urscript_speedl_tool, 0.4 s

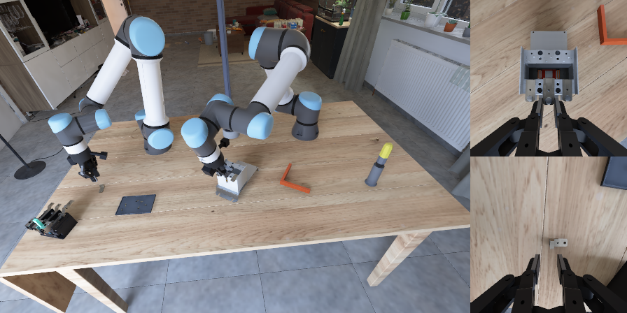R -676 683 718, -1 100 -1, 17 -1 -99, 28. L -84 612 625, 19 93 32, 87 0 -50, 17. Camera 760, -4 65 76, 100 6 0

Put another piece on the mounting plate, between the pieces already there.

speedl(in_tool([-0.001, 0.000, 0.000, 0.00, 0.00, 0.00]), a=5) # right
rq_move(173) # right
speedl(in_tool([-0.004, 0.001, 0.007, 0.00, 0.00, 0.00]), a=5) # left
rq_move(254) # left
